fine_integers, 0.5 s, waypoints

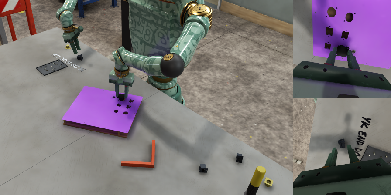R 295 -423 62, -12 21 -97, 86 51 0, 32. L 378 69 59, 3 1 -100, 51 -86 0, 33. Base. Camera 1137 946 972, -57 -53 -63, -71 71 4
29469,-42271,6173,-14533,-25366,-1848,3228,37813,6892,5855,-30213,-8344,-477,3268,0,0,0

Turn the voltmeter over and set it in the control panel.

29514,-42309,6142,-14528,-25358,-1848,3228,37428,6754,5509,-30241,-8359,-497,30,7,-15,-3
